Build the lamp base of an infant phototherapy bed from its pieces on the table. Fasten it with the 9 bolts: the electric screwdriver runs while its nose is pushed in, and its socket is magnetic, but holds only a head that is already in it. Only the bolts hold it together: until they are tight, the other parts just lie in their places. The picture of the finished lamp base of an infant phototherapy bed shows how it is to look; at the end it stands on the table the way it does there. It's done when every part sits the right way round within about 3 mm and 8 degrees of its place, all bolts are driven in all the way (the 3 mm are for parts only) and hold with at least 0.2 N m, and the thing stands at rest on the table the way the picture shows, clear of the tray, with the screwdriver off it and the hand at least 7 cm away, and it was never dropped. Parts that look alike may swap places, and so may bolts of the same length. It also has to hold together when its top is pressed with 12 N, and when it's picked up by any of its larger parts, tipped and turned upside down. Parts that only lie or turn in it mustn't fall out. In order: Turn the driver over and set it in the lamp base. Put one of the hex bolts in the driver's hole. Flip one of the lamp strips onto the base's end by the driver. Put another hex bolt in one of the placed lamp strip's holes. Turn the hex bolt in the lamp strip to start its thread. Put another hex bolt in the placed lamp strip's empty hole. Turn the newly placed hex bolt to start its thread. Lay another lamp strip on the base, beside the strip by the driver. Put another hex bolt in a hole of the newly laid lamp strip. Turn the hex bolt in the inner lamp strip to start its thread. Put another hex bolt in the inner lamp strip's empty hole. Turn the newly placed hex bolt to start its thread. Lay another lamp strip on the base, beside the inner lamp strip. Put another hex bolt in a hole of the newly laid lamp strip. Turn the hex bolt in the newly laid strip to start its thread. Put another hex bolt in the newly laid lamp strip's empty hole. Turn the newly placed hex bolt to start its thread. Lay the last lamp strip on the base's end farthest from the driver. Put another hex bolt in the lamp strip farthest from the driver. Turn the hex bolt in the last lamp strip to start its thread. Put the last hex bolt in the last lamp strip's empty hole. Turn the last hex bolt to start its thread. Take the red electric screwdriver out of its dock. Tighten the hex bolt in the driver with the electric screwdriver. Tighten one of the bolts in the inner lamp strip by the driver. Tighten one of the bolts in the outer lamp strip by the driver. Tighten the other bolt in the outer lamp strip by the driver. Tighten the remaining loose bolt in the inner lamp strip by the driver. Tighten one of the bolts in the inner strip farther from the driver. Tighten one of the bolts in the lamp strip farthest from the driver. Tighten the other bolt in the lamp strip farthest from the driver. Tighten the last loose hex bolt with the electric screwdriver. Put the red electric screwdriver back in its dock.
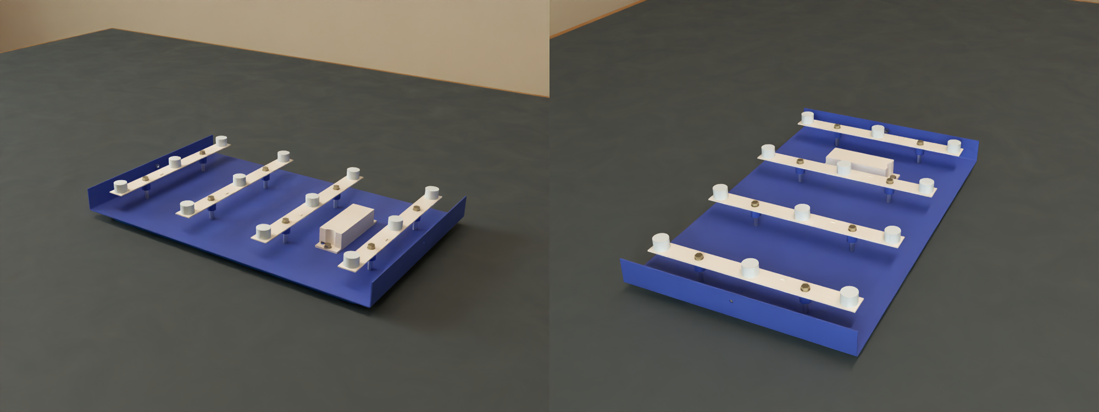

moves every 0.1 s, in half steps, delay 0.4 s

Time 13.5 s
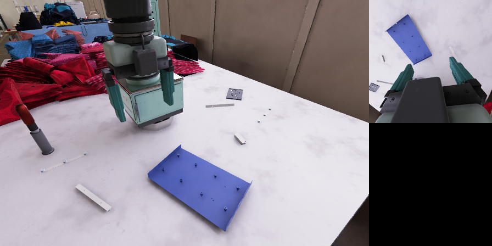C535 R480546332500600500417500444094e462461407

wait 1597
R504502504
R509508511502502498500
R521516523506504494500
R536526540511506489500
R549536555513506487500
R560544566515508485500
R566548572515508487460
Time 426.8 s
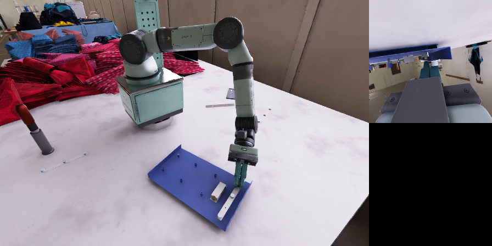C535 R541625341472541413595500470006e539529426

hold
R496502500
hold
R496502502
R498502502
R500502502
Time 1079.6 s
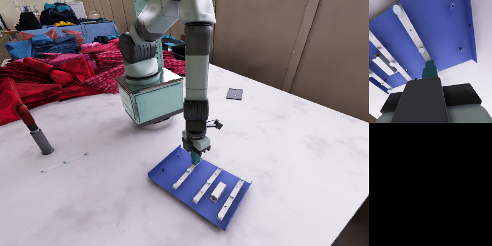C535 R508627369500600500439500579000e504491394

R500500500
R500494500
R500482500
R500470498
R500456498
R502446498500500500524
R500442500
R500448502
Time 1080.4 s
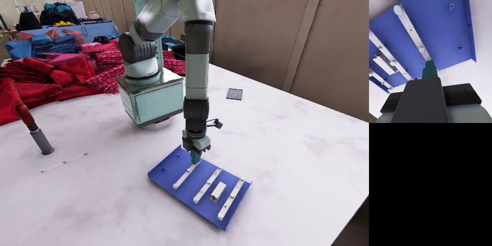C535 R508625369500600500439500579000e504489395

R500458500
R500470500
R500484500
hold
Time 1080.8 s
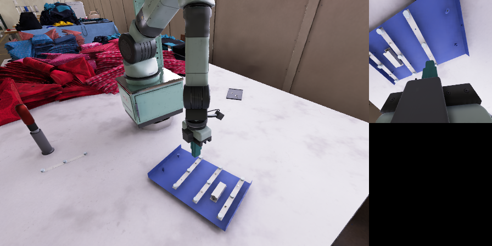C535 R508614369500600500439500579006e503480404

hold
hold
hold
hold
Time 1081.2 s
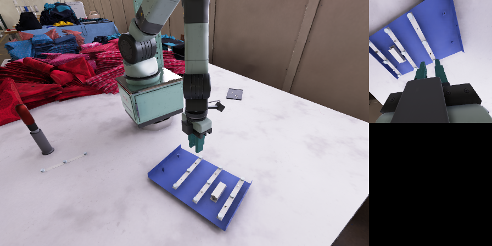C535 R508608369500600500439500580024e503478407

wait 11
R504500502500496500500
R514502507502486500500
R527504512502474500500
R539506516502462500500
R551508523502450500500
R560510530504440500500e525512516
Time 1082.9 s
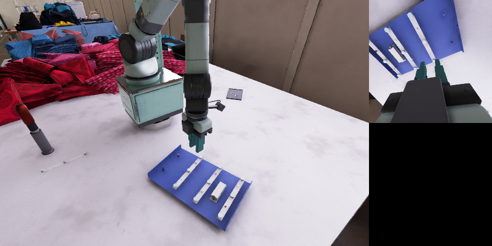C535 R509608369500600500438500578024e503478407

R572510539506426498500e531514520
R577510547506418498500
R585512557506408496500e534516528
R590514570506400496500
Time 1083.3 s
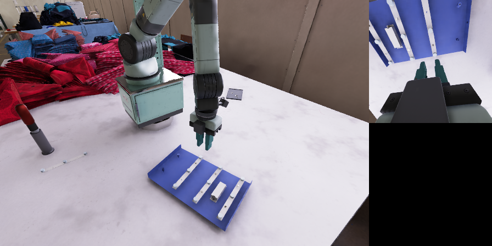C535 R517610373499600502418498557024e505479409

R593514580506392496500e540520539
R597514590506384496500
R594514602508378497500e541524547
R593514610508374495500
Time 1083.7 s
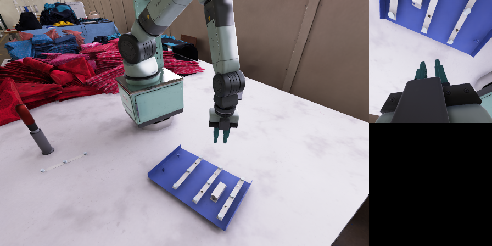C535 R533612383498600506400498499024e512482413

R590514624508368495500e541526557
R586512632508366493500e538526563
R577512643510364495500
R569510643508364493500e530528566
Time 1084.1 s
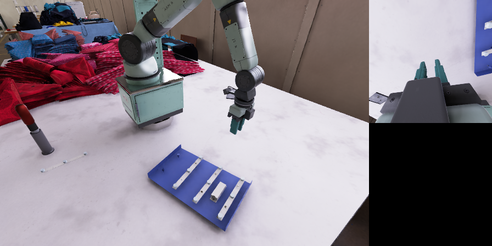C535 R553615403495600508434502425024e520486422

R561508646508366493500
R554506656508366493500e523526574
R545506653508370493500e519528573
R534504656508372493500
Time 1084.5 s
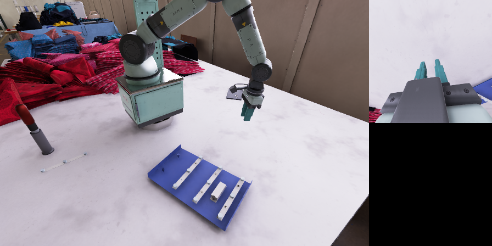C535 R571618433491599507534510407024e529493437

R525502644506380492500e512524569
R517502641506386492500
R511500637506392492500e504524566
R504498629504400494500
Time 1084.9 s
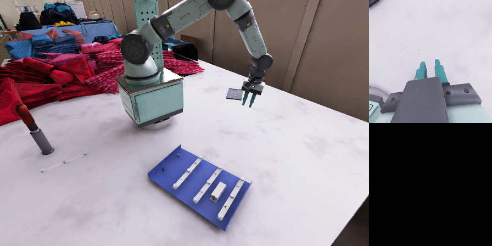C535 R580619461490599504592510463024e533498449

R498496620504408494500
R495498610504416494500e497518554
R494496598502424494500
R490496590502432494500
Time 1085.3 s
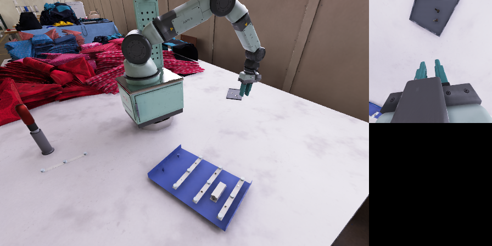C535 R583619490493600501591506542024e534503462

R491496576502442494500
R492496560502454496500
R493498550500464496500
R494498534500474498500
